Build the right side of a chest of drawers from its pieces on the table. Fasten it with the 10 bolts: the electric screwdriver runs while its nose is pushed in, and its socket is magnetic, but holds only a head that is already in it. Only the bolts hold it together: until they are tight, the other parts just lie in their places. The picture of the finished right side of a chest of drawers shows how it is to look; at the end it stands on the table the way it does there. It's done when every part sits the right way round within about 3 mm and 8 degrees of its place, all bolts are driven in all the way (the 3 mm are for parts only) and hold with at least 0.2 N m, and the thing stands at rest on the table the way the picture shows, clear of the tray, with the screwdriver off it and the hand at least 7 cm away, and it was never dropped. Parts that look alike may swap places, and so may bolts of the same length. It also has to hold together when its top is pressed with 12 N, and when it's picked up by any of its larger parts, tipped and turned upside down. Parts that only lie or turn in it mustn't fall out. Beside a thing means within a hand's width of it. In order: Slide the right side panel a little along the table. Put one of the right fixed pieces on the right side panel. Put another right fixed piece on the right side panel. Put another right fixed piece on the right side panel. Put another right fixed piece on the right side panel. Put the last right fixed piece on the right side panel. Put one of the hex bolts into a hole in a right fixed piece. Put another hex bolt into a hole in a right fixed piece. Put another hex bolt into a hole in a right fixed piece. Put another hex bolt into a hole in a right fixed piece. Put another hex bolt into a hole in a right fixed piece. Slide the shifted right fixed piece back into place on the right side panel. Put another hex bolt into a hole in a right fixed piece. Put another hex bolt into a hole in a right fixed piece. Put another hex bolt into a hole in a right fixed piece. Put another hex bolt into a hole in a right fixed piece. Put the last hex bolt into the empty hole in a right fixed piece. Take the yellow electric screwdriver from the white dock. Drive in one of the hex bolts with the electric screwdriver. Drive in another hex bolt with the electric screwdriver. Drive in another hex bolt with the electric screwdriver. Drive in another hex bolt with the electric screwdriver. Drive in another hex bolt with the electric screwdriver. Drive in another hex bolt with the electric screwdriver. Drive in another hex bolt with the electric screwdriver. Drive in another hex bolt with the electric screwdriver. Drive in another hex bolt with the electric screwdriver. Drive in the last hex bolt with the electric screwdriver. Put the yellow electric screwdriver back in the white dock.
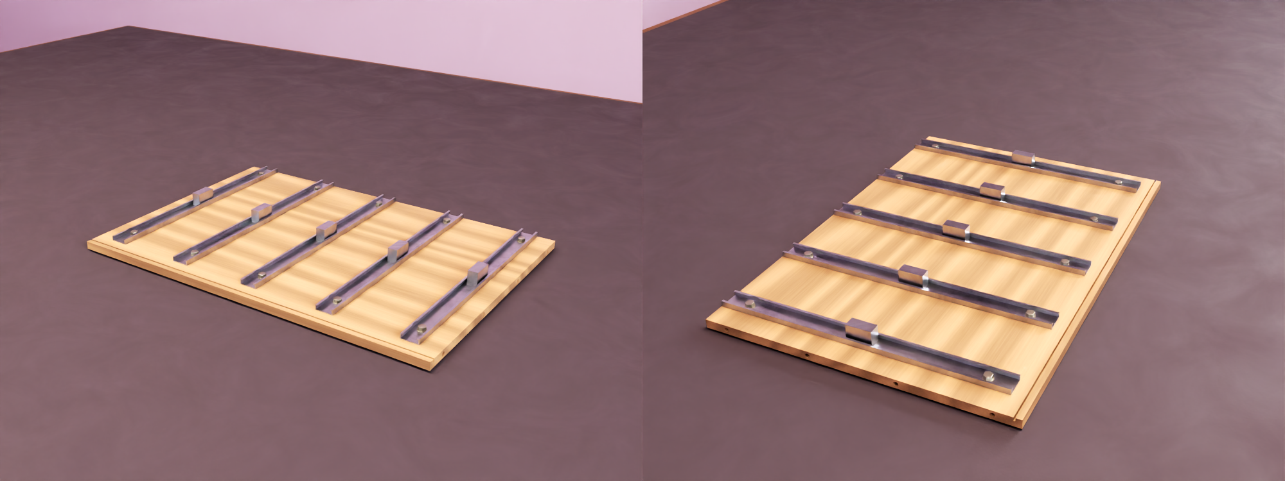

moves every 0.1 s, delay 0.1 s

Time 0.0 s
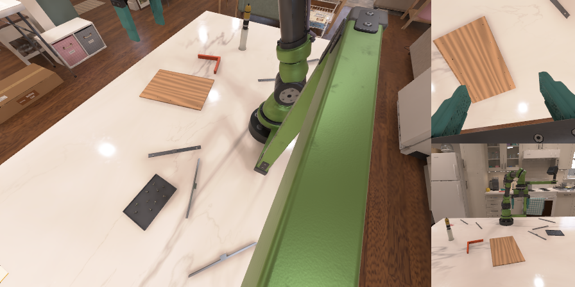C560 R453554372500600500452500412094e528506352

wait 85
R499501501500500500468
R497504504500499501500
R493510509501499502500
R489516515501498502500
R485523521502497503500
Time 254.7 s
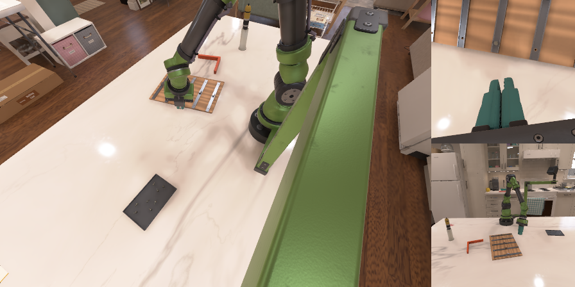C560 R465618365482593532598518503006e527506347

R513510543511524505500
R511512536510520504500
R509512527508516502500
R505510517506511501500
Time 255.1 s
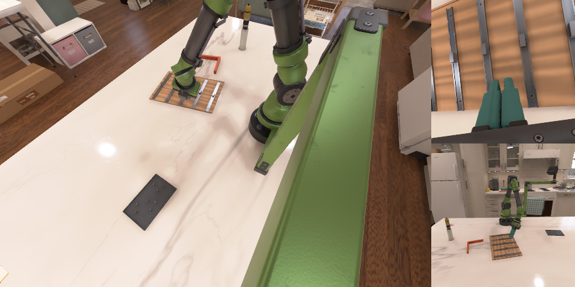C560 R471622383489586550593527473006e521509346

R502509509
R500507503501502500500
R500504500
R500502499
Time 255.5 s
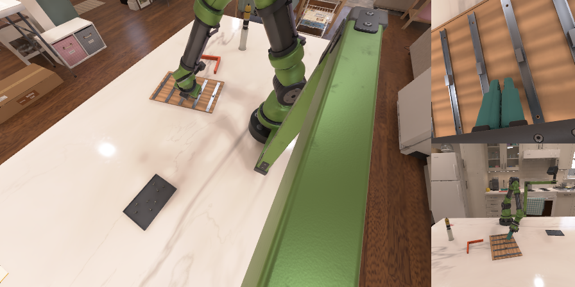C560 R472626388495583555589529465006e515512346

hold
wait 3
R500500500500500500505
hold
hold
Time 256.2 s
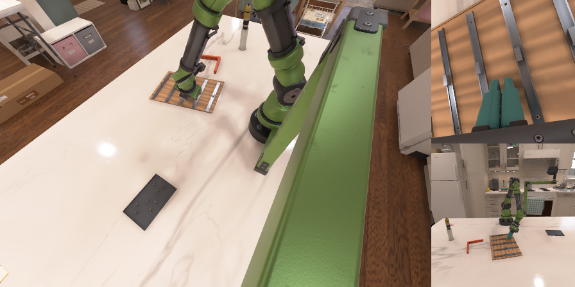C560 R472626387495583555589529465006e515512346

hold
hold
R500500500501500499500
R500500500501499497500
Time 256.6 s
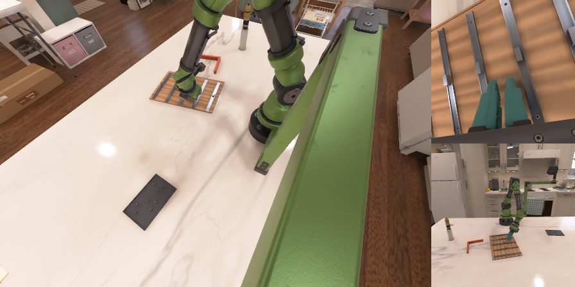C560 R472626387495583555589529465011e514512345

R499500500502499492500
R499499499504499488500
R499498497507499485500
R499498496509498482511
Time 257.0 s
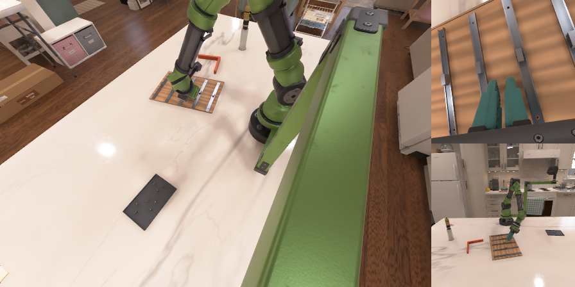C560 R472626387503581558592521467011e512514345

R498498496512498483500
R498498496515499485500
R498498497518499488500
R498499497520499491500
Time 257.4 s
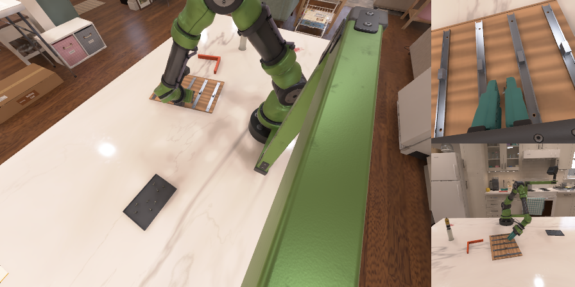C560 R471625385521565573596502471022e500524337

R499500497520500493500
R499500497519500494500
R499500498517500495500
R499501498513500497500
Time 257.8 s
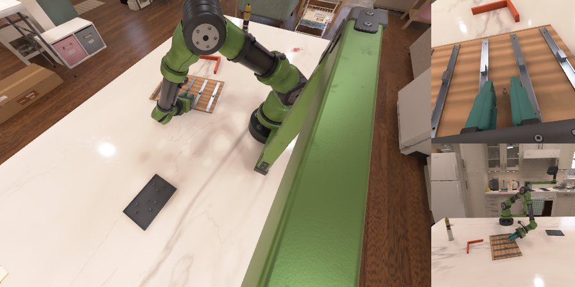C560 R471625384526542587596500472022e494534328

R500501499509500498500
R501500500506500498500
hold
hold
